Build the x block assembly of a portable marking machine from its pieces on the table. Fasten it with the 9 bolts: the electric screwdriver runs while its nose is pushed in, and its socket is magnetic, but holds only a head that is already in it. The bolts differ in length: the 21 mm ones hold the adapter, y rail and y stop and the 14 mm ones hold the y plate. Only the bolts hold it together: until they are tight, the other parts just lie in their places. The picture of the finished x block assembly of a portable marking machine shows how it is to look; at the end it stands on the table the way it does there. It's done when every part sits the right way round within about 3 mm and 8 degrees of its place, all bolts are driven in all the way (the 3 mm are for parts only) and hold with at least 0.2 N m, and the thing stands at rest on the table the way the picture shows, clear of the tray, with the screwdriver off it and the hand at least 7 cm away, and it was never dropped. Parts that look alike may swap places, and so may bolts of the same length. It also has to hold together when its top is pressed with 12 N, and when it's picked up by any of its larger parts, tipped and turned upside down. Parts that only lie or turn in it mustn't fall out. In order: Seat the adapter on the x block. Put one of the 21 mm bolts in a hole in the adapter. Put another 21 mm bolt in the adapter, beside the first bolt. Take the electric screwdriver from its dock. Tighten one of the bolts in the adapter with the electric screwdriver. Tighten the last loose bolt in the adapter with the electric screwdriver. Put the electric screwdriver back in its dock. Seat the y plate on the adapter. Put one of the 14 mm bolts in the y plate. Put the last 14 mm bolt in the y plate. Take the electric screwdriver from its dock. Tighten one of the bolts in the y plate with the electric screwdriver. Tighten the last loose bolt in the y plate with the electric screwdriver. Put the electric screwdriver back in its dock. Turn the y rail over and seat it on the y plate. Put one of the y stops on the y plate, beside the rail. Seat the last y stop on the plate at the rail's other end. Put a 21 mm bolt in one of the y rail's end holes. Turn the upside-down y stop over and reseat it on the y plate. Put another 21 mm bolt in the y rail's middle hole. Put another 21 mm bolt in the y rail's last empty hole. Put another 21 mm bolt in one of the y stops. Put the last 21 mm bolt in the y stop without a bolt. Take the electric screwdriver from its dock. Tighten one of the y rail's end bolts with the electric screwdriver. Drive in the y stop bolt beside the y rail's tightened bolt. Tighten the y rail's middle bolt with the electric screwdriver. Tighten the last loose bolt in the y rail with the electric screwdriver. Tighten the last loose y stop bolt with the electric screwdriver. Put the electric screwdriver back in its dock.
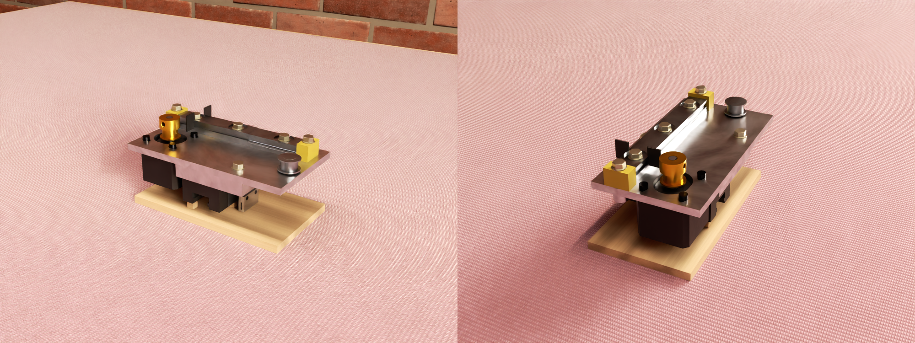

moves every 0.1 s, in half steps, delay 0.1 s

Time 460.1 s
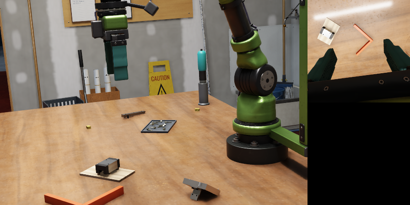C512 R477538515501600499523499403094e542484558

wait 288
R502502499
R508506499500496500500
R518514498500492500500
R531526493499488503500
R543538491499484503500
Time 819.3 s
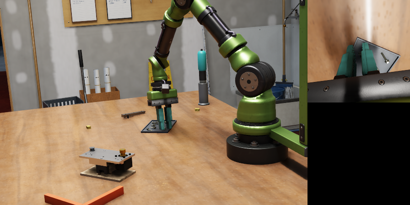C512 R504608648504599487405499468016e526497605

hold
hold
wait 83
R499492498
R501482496
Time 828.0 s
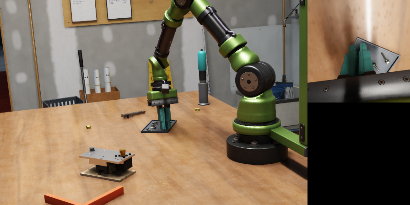C512 R504608648504599487405499468008e526497605

R497470491501494497500
R491462482502484493500
R481456466503472486500
R474456452506460481500
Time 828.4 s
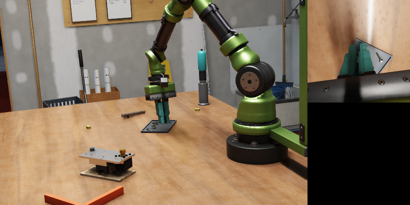C512 R503601645508599488408503460008e528494601

R467462438508446476500
R463468426509438473500
R460474423511436471500
R460478423510436469500
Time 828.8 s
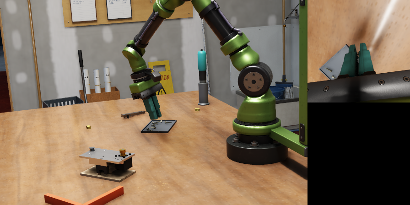C512 R495593630528596502433521428008e526491589

R457482422511436466500
R458484419511438466500
R458484419511438466500
R458486419509440465500
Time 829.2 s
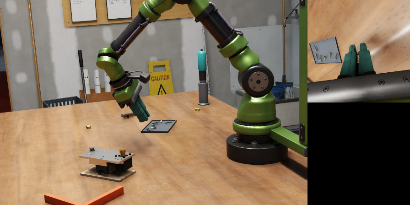C512 R487589614543586527480539410008e521492577

R459488417511442464500
R461488416512444464500
R463488414514444463500
R463488414516446460500
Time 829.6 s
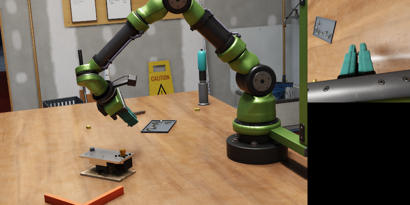C512 R479586596547570554530545416008e515498564

R463490414516448460500
R464492413518450462500
R466494410520452461500
R466496410522454460500
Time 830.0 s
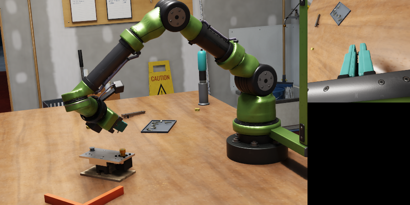C512 R471584577538549578571539441008e510508548

R468498410522456460500
R468500410524458461500
R471504413527460463500
R473508420526464465500
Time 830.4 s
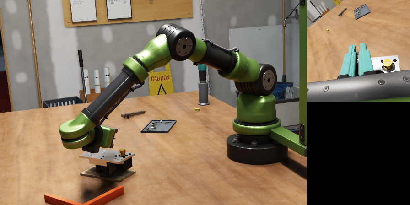C512 R464584558521525594594523473008e511523530

R479514442523472470500
R485518465517478477500
R490520491512486485500
R493518505505492492500
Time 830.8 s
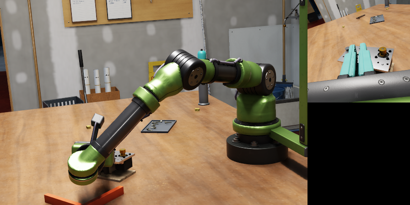C512 R460587547505508600600506495008e515537518

R497514510
R499508509
R499504504
hold
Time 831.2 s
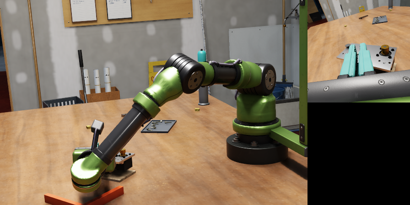C512 R460589548503506600600504497008e514539518

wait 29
R500502500
R498504501
R498506501
hold
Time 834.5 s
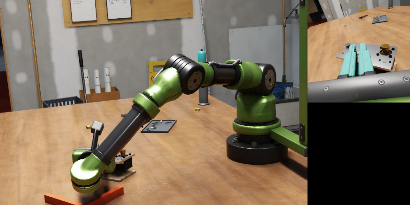C512 R460590548503506600600504497008e514540518

R500504500
R500506500
R500506500
R500504500
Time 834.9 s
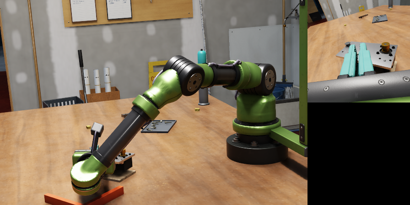C512 R460591548503506600600504497008e514541518

R500504500
R501506502
R501506502
R500506500
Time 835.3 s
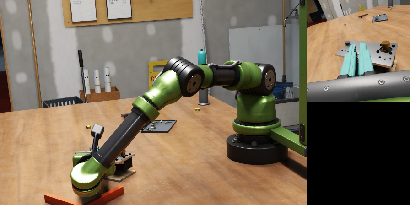C512 R460592549503506600600504497008e514541518

R500506500
R500504500
R500502500
hold
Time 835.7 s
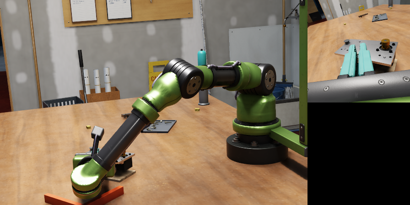C512 R460593549503506600600504497008e513542518

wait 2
Re523518475
hold
R500500500501500502515
R500500500500500500508
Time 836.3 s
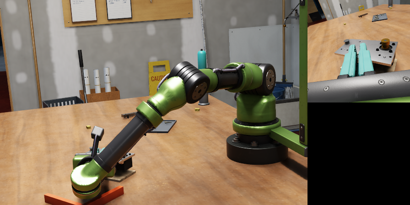C512 R460593549503506600600504497008e516544515

hold
hold
hold
hold
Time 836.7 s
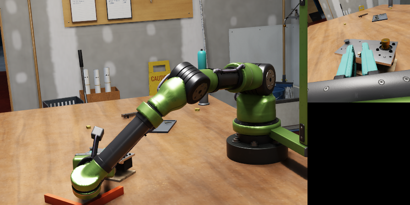C512 R460593549503506600600504497016e516544515

hold
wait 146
R499494498
R500488494
R500478494499502503500
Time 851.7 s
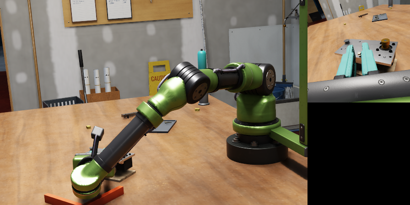C512 R460593548503506600600504497016e517544515

R502470499496506506500
R504468518489512510500
R507472538484516514500
R510480562479522518500
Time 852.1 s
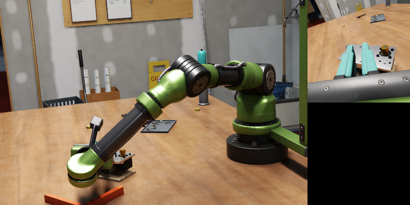C512 R460587549507510599599508492016e517539516

R514488580475528524500
R518492591472532529500
R521496593472532529500
R523498594474534528500
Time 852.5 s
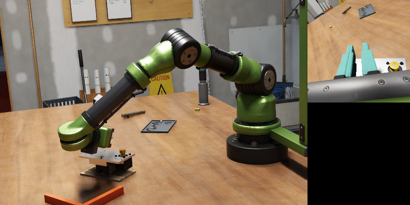C512 R463584565523530593593521471016e513524527

R523500594477536530500
R521502594479538531500
R518506591479538531500
R517506589479538531500
